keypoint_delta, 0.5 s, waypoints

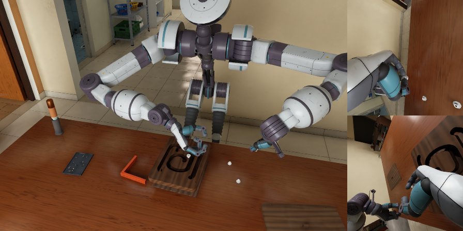R 136 781 953, 100 0 -7, -5 70 -71, 15, tips 24 33 133, 26 83 135, 9 54 92. L 362 861 989, -50 80 34, -76 -21 -61, 3, tips 24 -41 133, 27 -72 135, 9 -56 81. Base. Camera 971, -1 56 83, 100 2 0

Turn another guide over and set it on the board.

R500500500500503497500496504t500500500m500500500 L517496479444441500431445498t501497500i501504499m500500500 B500500500
